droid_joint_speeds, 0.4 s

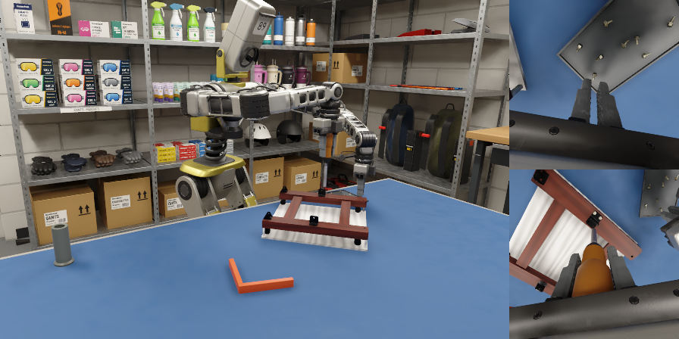R joints 92 10 -84 81 -89 96 -94, 458 11 218, 0 1 -100, 26 97 1, 35. L joints 77 33 -94 75 83 -76 54, 521 191 39, 0 0 -100, -19 98 0, 10. Torso joints 384. Base. Camera 1036 -1170 507, -58 77 -26, 80 60 1

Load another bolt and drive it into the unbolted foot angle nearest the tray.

[0.00, 0.00, 0.00, 0.00, 0.00, 0.00, 0.00, 1.00, -0.10, 0.03, -0.03, 0.10, -0.09, 0.09, 0.09, 0.91, 0.000, 0.000, 0.000, 0.000]
